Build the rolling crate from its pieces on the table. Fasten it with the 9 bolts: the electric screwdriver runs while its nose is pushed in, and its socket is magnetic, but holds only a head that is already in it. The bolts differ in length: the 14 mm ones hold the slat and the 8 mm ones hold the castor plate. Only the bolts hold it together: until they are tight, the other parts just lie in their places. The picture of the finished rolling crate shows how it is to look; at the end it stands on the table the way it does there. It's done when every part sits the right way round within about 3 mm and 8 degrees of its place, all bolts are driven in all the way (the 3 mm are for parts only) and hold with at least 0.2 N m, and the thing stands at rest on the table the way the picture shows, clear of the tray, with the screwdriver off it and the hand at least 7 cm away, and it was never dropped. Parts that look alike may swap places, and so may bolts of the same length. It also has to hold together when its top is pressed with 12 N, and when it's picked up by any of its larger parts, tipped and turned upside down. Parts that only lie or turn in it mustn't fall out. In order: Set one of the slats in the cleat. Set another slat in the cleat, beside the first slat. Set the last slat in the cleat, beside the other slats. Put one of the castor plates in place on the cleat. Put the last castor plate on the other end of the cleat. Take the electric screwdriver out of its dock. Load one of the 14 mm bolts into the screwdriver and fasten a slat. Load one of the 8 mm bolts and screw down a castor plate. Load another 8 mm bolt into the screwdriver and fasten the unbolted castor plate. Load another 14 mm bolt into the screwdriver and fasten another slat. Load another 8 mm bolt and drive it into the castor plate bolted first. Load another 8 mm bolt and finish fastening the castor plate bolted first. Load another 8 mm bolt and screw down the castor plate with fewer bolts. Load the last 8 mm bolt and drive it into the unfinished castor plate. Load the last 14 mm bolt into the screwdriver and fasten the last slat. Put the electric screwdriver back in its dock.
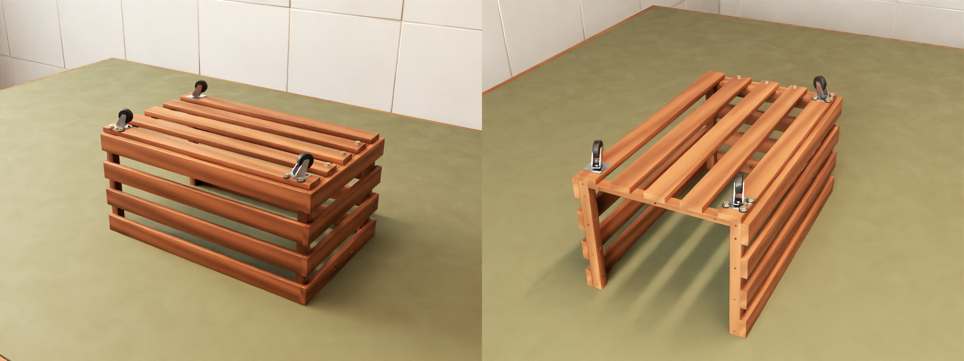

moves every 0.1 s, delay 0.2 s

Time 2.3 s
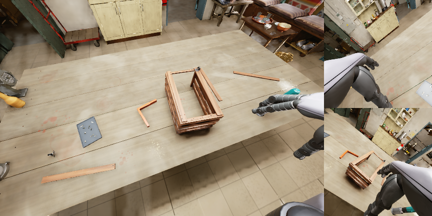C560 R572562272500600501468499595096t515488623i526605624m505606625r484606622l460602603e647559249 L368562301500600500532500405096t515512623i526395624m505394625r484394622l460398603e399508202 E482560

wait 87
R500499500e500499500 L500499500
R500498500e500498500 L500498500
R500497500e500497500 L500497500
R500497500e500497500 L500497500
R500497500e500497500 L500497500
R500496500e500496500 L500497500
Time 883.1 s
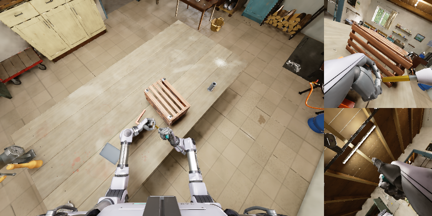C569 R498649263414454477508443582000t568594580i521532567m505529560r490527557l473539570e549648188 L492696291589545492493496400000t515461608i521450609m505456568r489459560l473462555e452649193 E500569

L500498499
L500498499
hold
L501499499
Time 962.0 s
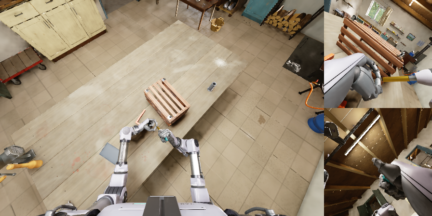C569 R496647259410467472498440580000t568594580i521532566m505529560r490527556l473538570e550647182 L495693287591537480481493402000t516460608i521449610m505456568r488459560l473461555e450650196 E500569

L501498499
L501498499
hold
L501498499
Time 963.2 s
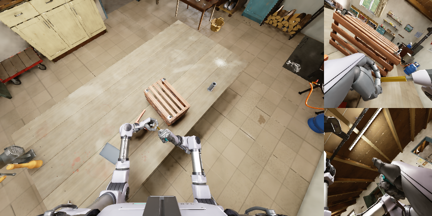C569 R497648257412475459483437576000t568594580i521532566m505529560r490527556l473538570e552648186 L496692286584542466469485406000t515460609i521449610m505456568r488459560l473461555e452650201 E500569

R502502497504491494500 L501499501497510505500
R502502497504491494500 L500499501497509505500
R502503497504491495500 L501499501496509505500
R502503498504491495500 L501499501496509506500
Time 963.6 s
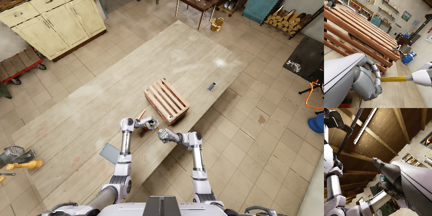C569 R498650255417484446468435569000t568594580i521532566m505529560r490527556l473538570e553649190 L495692286575546453458478412000t515460609i521449609m505456568r488459560l473461555e454650208 E500569

R502502498504491494500 L501499501497509506500
R503502498504491494500 L501499500497510505500
R502502499503492495500 L501500500497508505500
R501500500502495497500
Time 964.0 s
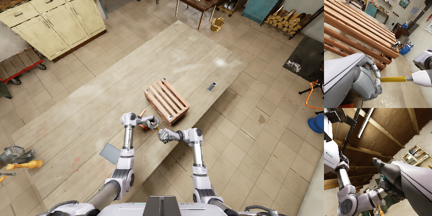C569 R499651253424493435454435561000t568594580i521532566m505529560r490527556l473538570e553649194 L495692286564549441449470419000t515460609i521449609m505456568r488459560l473461555e457649215 E500569

hold
L500500500500501500500
hold
L499501502
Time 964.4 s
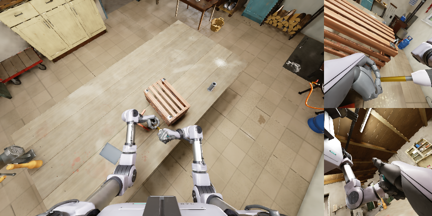C569 R500652253429498429447435555000t568594580i521532566m505529560r490527556l473538570e553649197 L495692286558550436445465424000t516460609i521449610m505456568r488459560l473461555e459648219 E500569

L498502502
R500500500 L498503502
L498504503
L497507504
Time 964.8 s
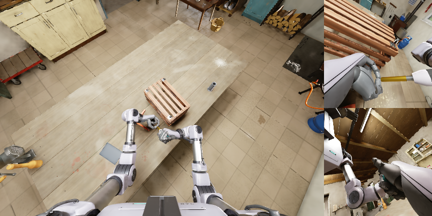C569 R500652253429498429447435555000t568594580i521532566m505529560r490527556l473538570e553649197 L495693286557550435445466424000t516460609i521449610m505456568r488459560l473461555e459648220 E500569

L497507504
L498503503i500503498
L500501501t500497498i500502499
hold
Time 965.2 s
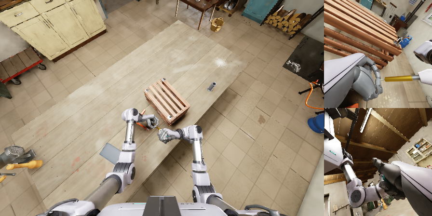C569 R500652253429498429447435555000t568594580i521532566m505529560r490527556l473538570e553649197 L494695288557550435445465424000t516460609i521450609m505456568r488459560l473461555e458648222 E500569

hold
Lt500498499
hold
hold
hold
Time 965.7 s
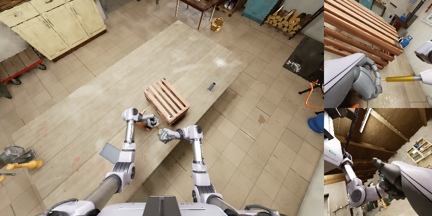C569 R500652253429498430447436555000t568594580i521532566m505529560r490527556l473538570e553649197 L494695288557550435445466424000t516459608i521450609m505456568r488459560l473461555e458647222 E500569

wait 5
R501498500 L498500502t500500499i500499500m500500501r500500501l500500501
R501497499 L497500504t500503500i501496500m500500503r500501503l500501503
R502492500501501500500 L497495508501499500500t500506501i501492501m500500506r500501505l500501504
R504486502500502500500 L498487511502499499500r500501505l500501504
R506476508498503499500 L500475514504500499500r500500503
R508467514496503499500 L503465517506500499500
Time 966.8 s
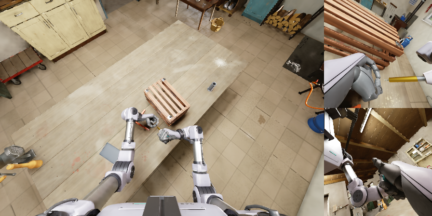C569 R500650253429498430448435555000t568594580i521532566m505529560r490527556l473538570e553649197 L493695290558550436445466424000t516462608i521446609m505457571r489460563l473462557e457647223 E500569

R510459518496505498500 L506458520508500499500i500499500
R511455520495506498500 L508456522509500498500
R511455521494506499500 L510460526511500497500
R512455523494507499500 L512463533514499497500
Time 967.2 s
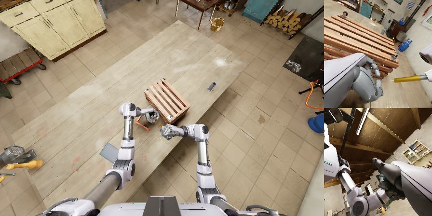C569 R503637258425496434449440561000t568594580i521532566m505529560r490527556l473538570e558650196 L494681297559555441445473421001t516465609i522442610m505456574r489460566l473463560e458646226 E500569

R513459526493508498500 L514470537517499497500
R514462529492508498500 L516474539519499496500
R515471533490510497500 L517476541519499496500
R518481537489511497500 L516476542519499496500
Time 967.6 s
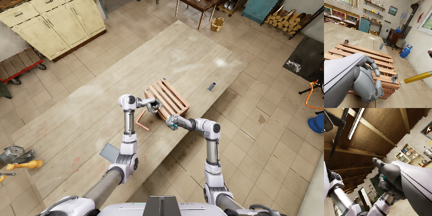C569 R508618268419492442454447572000t568594580i521532566m505529560r490527556l473538570e568649200 L499666311561564453445492417001t516465609i522442610m505456574r489460566l473463560e462644234 E500569

R520493541489512497500 L517477541519499496500
R522501545488513496500 L518477543520498496500
R522508546487513496500 L518477543520498497500
R522512545487513496500 L517478541519499497500
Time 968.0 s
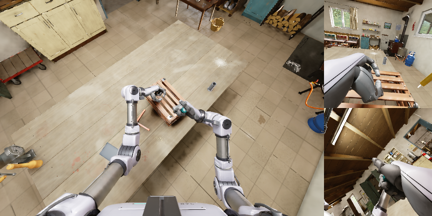C569 R515609284411488456464461585000t568594580i521532566m505529560r490527556l473538570e580648207 L506656329566570473446519418001t516465609i522441610m505456574r489460566l473463560e465638244 E500569

R520515542489513496500 L516479539518499496500
R519516536490511497500 L514481535516498497500
R514517527492508498500 L510486525512498498500
R509518520494506498500 L507491517509499498500
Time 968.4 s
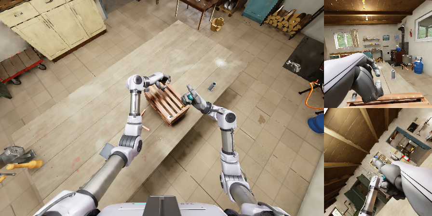C569 R524614304404487476479479595000t567594580i521532566m505529560r490527556l473538570e586645213 L514646348569572494448544427001t516465609i522441610m505456574r489460566l473463560e467631254 E500569

R504516511 L503496508
R502513504 L501498503
R500508501500501499500
R499505500
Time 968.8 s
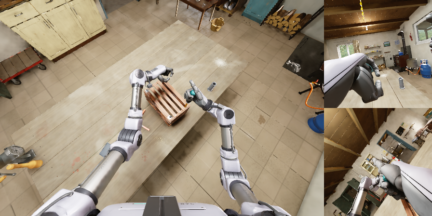C569 R529621313402487485486488598000t567594580i521532566m505530560r490527556l473538570e586645216 L517641356571570504450554433001t516465609i522441610m505456574r489460566l473463560e467627259 E500569

hold
hold
R500500500500500499500
hold
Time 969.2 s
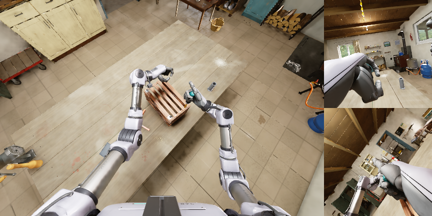C569 R528623313402487486487488599000t567594580i521532566m505530560r490527556l473538570e585645215 L517641357571570504450554432001t516465609i522441610m505456574r489460566l473463560e467627259 E500569

hold
R501499500500500499500
hold
hold
hold
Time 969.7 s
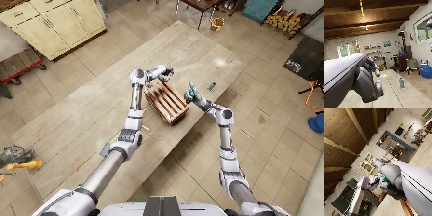C569 R529623313402487486487489599000t567594580i521532566m505530560r490527556l473538570e586645215 L517641356571570504450554432001t516465609i522441610m505456574r489460566l473463560e467627259 E500569

hold
hold
hold
hold
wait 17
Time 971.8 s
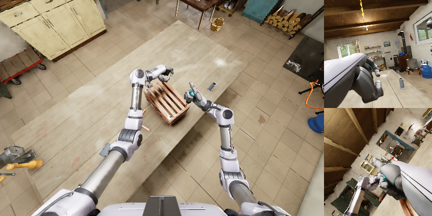C569 R529623313402488486487489599000t567594580i521532566m505530560r490527556l473538570e586645215 L517641356571570504450554432001t516465609i522441610m505456574r489460566l473463560e467627259 E500569

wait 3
R499499501
hold
R499500500
R499502500
R499503500
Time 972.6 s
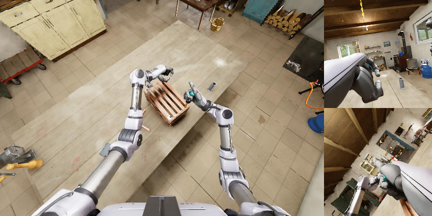C569 R528623314402487486487489599000t567594580i521532566m505530560r490527556l473538570e585645215 L517641356571570504450554432001t516465609i522441610m505456574r489460566l473463560e467627259 E500569

R500502500
R501502500
hold
R500501500
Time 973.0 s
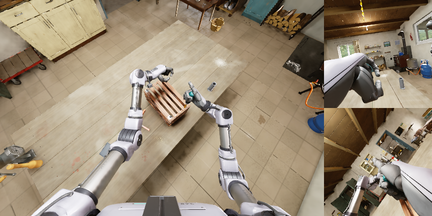C569 R528624313402487486487489599000t567594580i521532566m505530560r490527556l473538570e585646215 L517641356571570504450554432001t516465609i522441610m505456574r489460566l473463560e467627259 E500569

R499501500
R500502500
hold
R500499500
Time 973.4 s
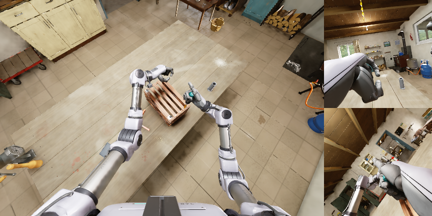C569 R528625313402487486487489599000t567594580i521532566m505530560r490527556l473538570e585646215 L517641356571570504450554432001t516465609i522441610m505456574r489460566l473463560e467627259 E500569

hold
hold
hold
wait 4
R500500500
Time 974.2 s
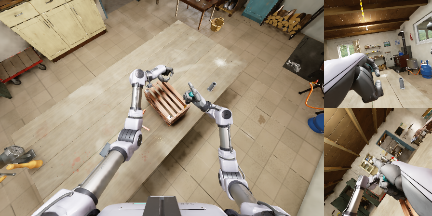C569 R528625313402488486487489599000t567594580i521532566m505530560r490527556l473538570e585646215 L517641356571570504450554432001t516465609i522441610m505456574r489460566l473463560e467627259 E500569

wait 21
R500499500
R500498500
hold
hold
hold
hold
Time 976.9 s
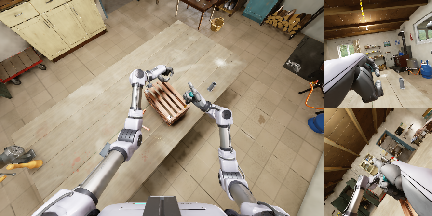C569 R528625313402487486487489599000t567594580i521532566m505530560r490527556l473538570e585646215 L517641356571570504450554432001t516465609i522441610m505456574r489460566l473463560e467627259 E500569

R500500501
R500501501
hold
R500501500
R500502499
R500499500
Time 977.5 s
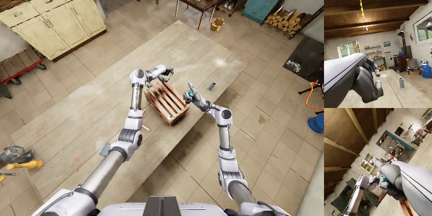C569 R528625314402488486487489599000t567594580i521532566m505530560r490527556l473538570e585646215 L517641356571570504450554432001t516465609i522441610m505456574r489460566l473463560e467627259 E500569

hold
hold
R500500500
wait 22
R500499500
R500498500
R501498500
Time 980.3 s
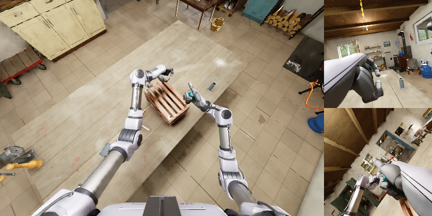C569 R528625313402488486487489599000t567594580i521532566m505530560r490527556l473538570e585646215 L517641356571570504450554432001t516465609i522441610m505456574r489460566l473463560e467627259 E500569

hold
hold
R500500500
hold
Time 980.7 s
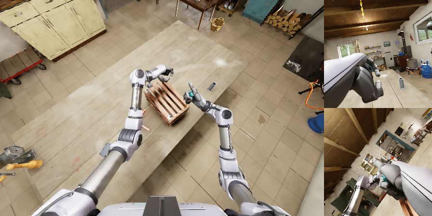C569 R528625313402488486487489599000t567594580i521532566m505530560r490527556l473538570e585646215 L517641356571570504450554432001t516465609i522441610m505456574r489460566l473463560e467627259 E500569

R501501500
R501502500
hold
R499501501
R499501501
R499502500
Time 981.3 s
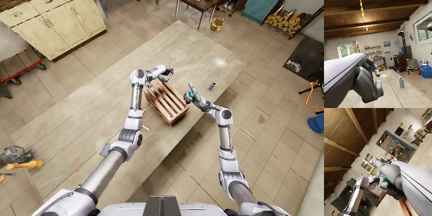C569 R528625313402487486487489599000t567594580i521532566m505530560r490527556l473538570e585646215 L517641356571570504450554432001t516465609i522441610m505456574r489460566l473463560e467627259 E500569

R500503500
R500503500
R500503500
hold
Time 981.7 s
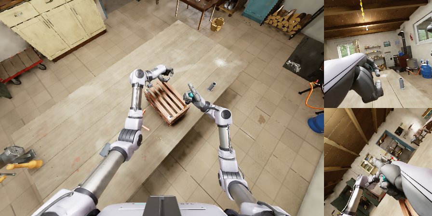C569 R528627313402488486487489599000t567594580i521532566m505530560r490527556l473538570e584646215 L517641356571570504450554432001t516465609i522441610m505456574r489460566l473463560e467627259 E500569

R500499500
hold
hold
hold
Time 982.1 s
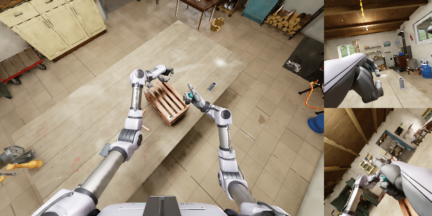C569 R528627313402488486487489599000t567594580i521532566m505530560r490527556l473538570e584646215 L517642356571570504450554432001t516465609i522441610m505456574r489460566l473463560e467627259 E500569

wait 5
R500500501
R499500501
R499500501
R499500500
R500500499
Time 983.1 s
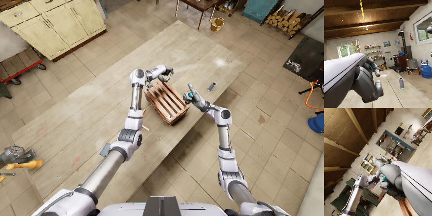C569 R528627314402488486487489599000t567594580i521532566m505530560r490527556l473538570e584646215 L517641356571570504450554432001t516465609i522441610m505456574r489460566l473463560e467627259 E500569

R501500498
R502500499
R502500501
R501500502
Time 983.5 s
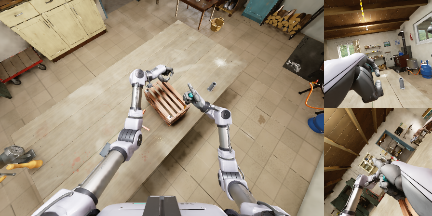C569 R528627313402488486487489599000t567594580i521532566m505530560r490527556l473538570e584646215 L517641356571570504450554432001t516465609i522441610m505456574r489460566l473463560e467627259 E500569

R500500502
R499500501
hold
R500500499
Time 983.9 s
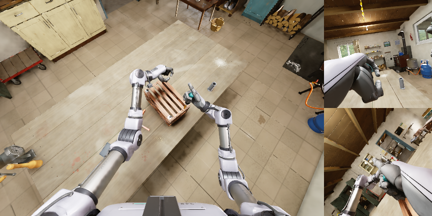C569 R528627314402488486487489599000t567594580i521532566m505530560r490527556l473538570e585646215 L517641356571570504450554432001t516465609i522441610m505456574r489460566l473463560e467627259 E500569

hold
hold
hold
hold
